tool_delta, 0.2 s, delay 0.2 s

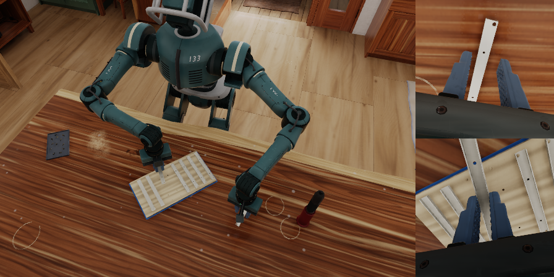R -201 1009 622, 0 100 0, 95 0 32, 13. L 122 1037 447, 1 100 -1, -86 1 51, 32. Base. Camera 1072, -1 80 61, 100 1 0

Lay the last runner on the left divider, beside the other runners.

R451532517501499477494 L500500500500500500500 B500500500
